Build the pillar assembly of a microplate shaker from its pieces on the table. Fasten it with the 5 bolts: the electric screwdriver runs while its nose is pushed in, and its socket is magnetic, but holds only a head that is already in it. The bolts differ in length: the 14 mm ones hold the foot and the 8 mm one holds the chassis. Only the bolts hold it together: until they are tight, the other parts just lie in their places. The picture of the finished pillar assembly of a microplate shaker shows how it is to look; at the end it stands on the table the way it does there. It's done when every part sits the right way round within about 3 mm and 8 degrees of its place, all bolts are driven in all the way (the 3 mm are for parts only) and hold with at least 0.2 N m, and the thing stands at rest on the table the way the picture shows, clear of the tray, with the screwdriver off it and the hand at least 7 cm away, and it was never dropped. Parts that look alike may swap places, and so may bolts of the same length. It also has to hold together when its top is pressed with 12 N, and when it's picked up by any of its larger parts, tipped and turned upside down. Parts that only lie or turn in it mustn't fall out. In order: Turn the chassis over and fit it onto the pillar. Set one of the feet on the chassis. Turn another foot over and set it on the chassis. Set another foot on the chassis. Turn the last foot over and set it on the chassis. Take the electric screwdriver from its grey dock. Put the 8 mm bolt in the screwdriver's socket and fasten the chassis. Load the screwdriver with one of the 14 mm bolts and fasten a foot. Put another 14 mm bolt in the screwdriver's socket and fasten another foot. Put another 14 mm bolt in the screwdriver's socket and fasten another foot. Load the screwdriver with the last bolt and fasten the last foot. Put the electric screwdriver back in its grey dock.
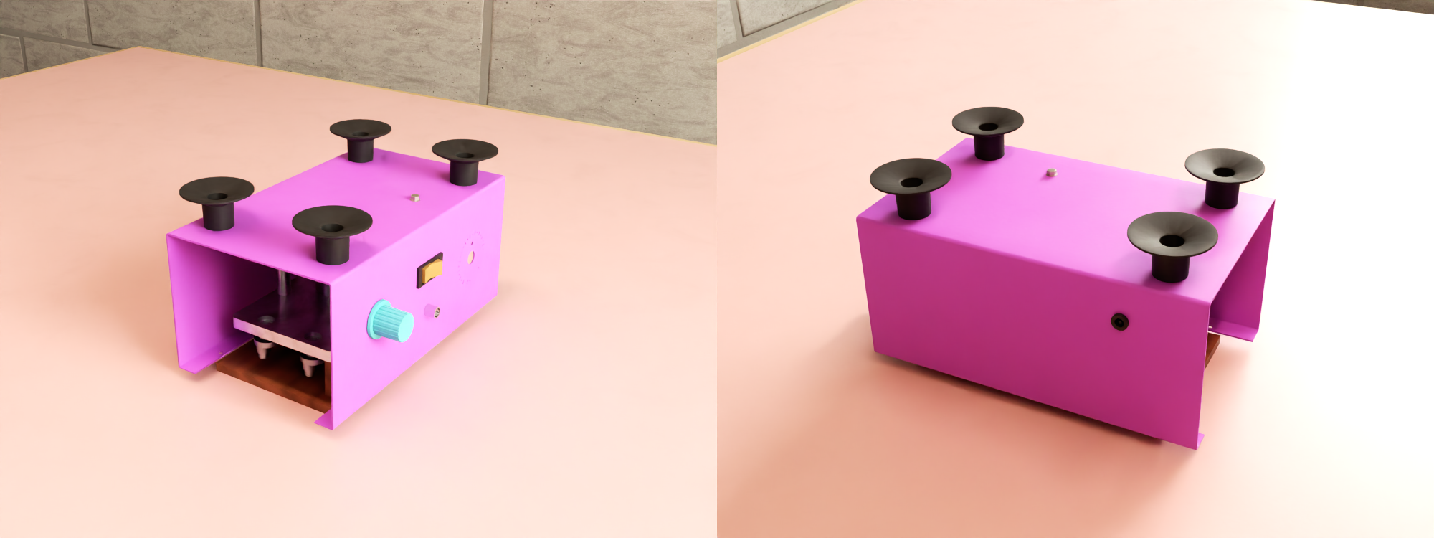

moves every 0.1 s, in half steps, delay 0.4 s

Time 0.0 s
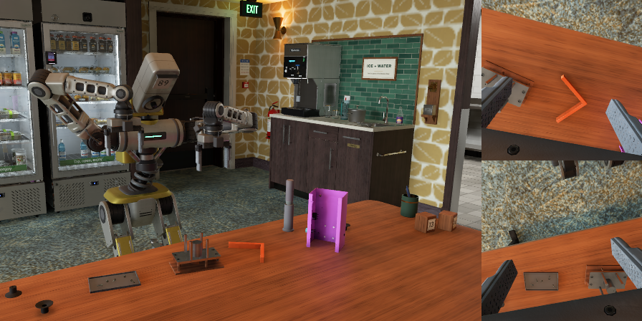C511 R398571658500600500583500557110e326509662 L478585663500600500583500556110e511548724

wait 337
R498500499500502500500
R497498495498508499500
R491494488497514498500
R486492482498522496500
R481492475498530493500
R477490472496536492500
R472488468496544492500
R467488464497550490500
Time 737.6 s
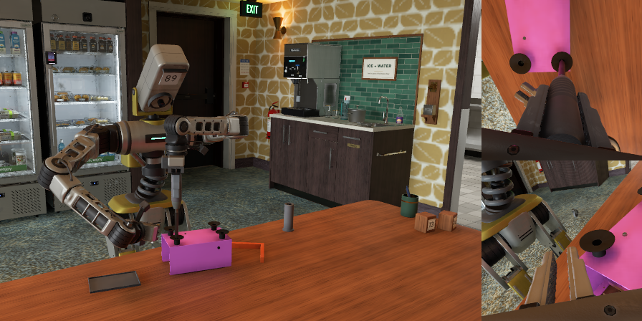C511 R433623610525522594596509472014e363573585 L453591592498600500510500400032e499543648

L500504500
L502498501
L502492501
hold
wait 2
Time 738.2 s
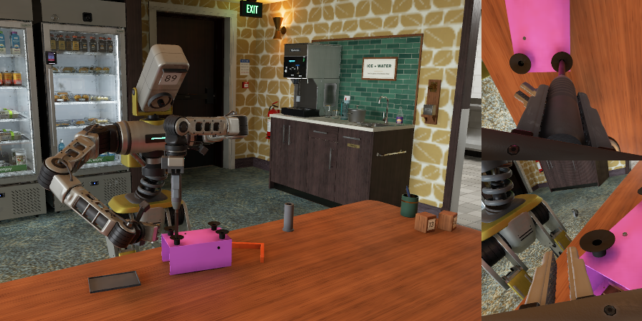C511 R433623610525522594596509472014e363573585 L453591592498600500510500400032e499543648

hold
hold
hold
hold
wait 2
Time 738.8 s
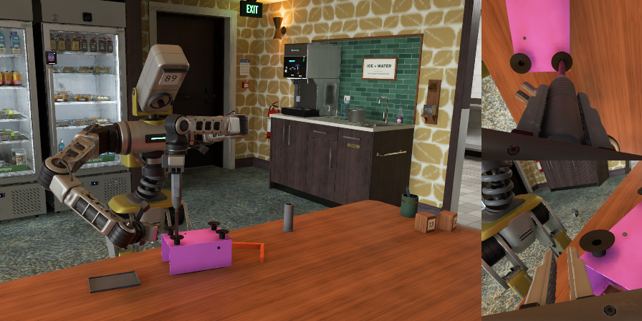C511 R433623610525522594596509472014e363573585 L453590592498600500510500400032e499543648

hold
L502504501
L503510500
L503508500
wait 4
L499500502
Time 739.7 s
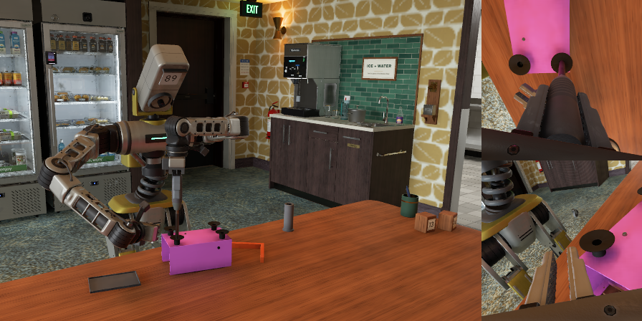C511 R433623610525522594596509472014e363573585 L453592592498600500510500400032e500544648

L496502499
L494504498
L496506499
L500504500
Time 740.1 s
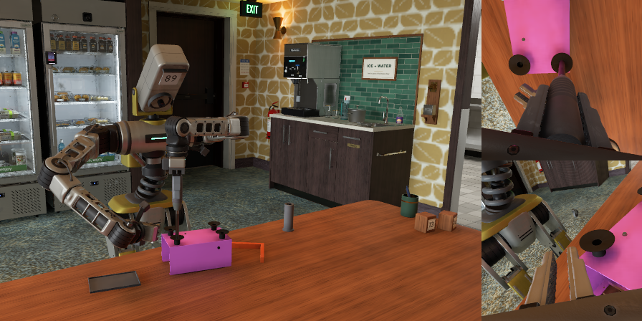C511 R433623610525522594596509472014e363573585 L453592592498600500510500400032e500544648

L506502502
hold
L498502503
L493504502
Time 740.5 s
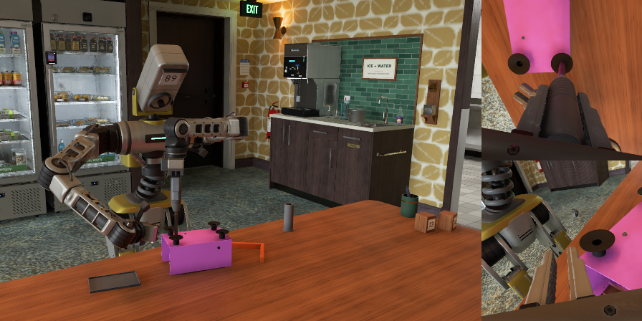C511 R433623610525522594596509472014e363573585 L452593592498600500510500400032e499544648

L500504503
hold
L499504502
hold
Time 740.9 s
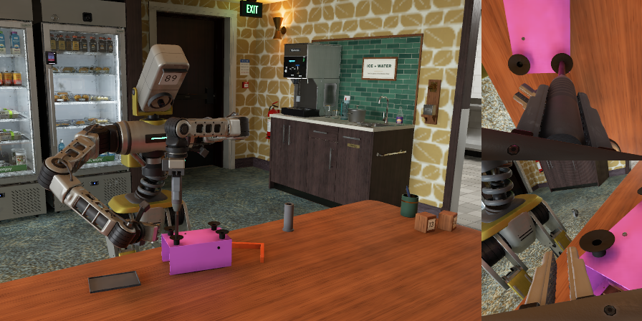C511 R433623610525522594596509472014e363573585 L453593592498600499510500401032e500544648

L499502502
L503502502
L499504502
L494504501
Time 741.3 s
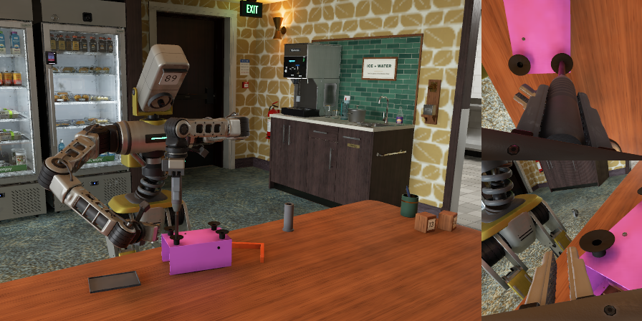C511 R433623610525522594596509472014e363573585 L453593593498600499510499400032e500544648

R500500500 L497504498
L501506498
L501508498
L500508500
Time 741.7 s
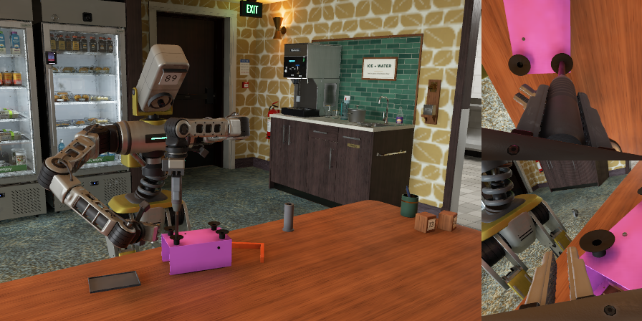C511 R433623610525522594596509472014e363573585 L453593593498600499510499400032e500544648

hold
hold
hold
hold
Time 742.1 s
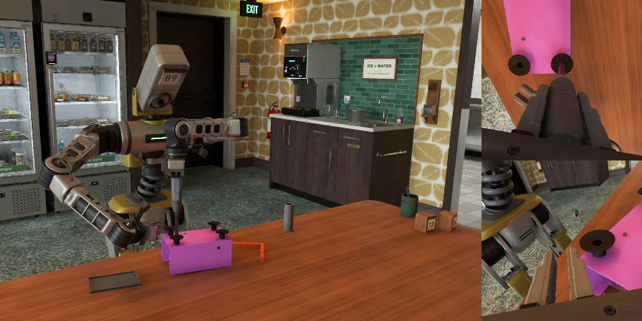C511 R433623610525522594596509472014e363573585 L453594593498600500510500401032e500544648

hold
hold
hold
L500508500
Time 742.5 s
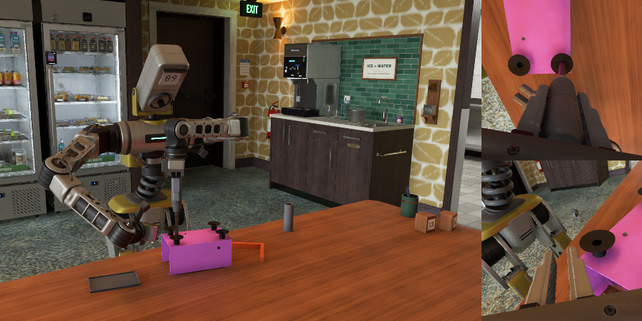C511 R433623610525522594596509472014e363573585 L453594593498600499510500400032e500544648

L500506500
hold
hold
hold
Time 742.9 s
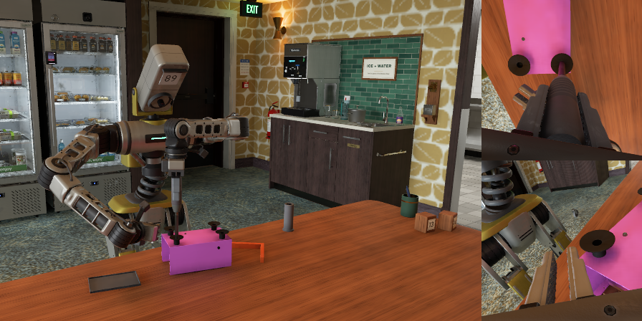C511 R433623610525522594596509472014e363573585 L453594593498600499510500400032e500544648

L500506500
hold
hold
L498506499
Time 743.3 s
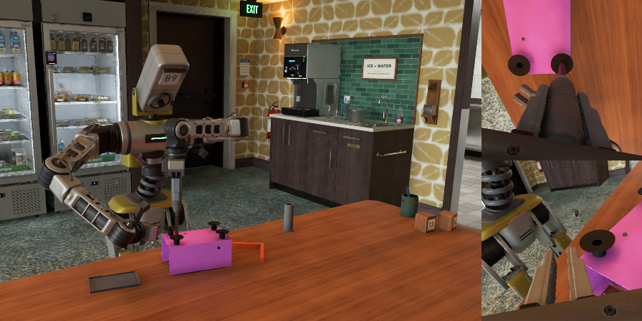C511 R433623610525522594596509472014e363573585 L453594593498600499510500400032e500544648

hold
L500508500
L500506500
hold
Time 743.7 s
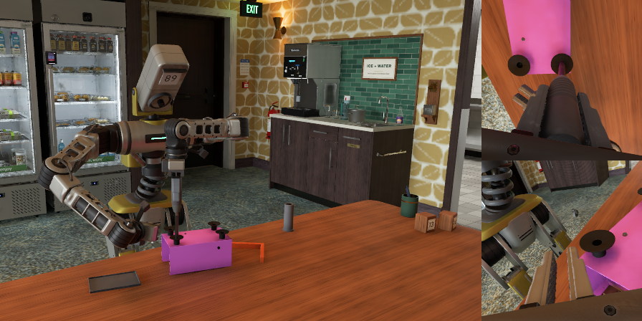C511 R433623610525522594596509472014e363573585 L453594593498600499510500400032e500544648

hold
hold
hold
hold
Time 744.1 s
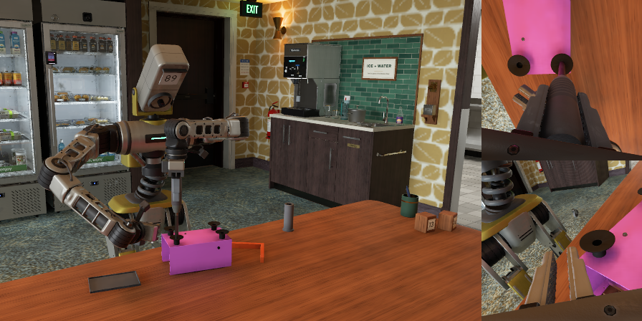C511 R433623610525522594596509472014e363573585 L453594593498600499510500400032e500545648

hold
hold
hold
L500506500
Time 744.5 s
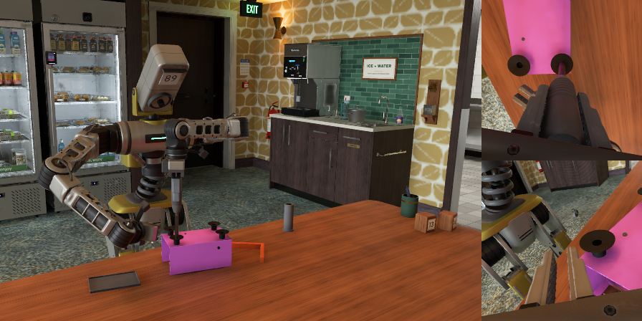C511 R433623610525522594596509472014e363573585 L453594593498600500510500400032e500545648

hold
hold
hold
hold
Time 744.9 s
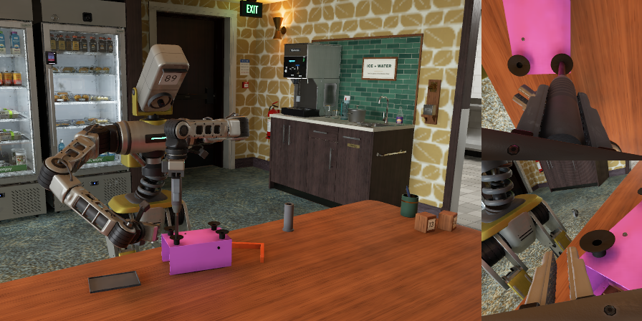C511 R433623610525522594596509472014e363573585 L453594593498600500510500400032e500545648

L498506499
hold
hold
L500506500
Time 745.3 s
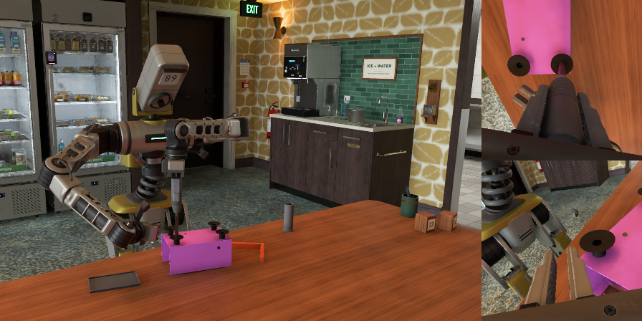C511 R433623610525522594596509472014e363573585 L453594593498600499510500400032e500545648

hold
hold
hold
hold
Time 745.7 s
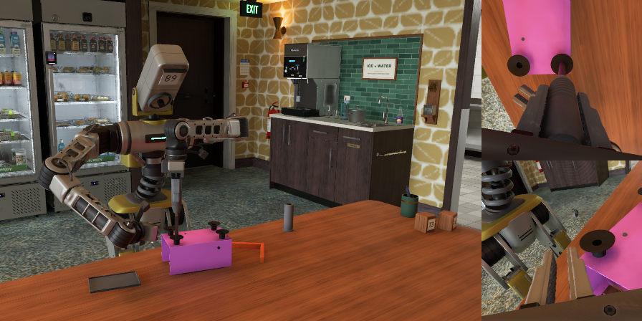C511 R433623610525522594596509472014e363573585 L453594593498600500510500401032e500545648

L500506500
hold
hold
hold
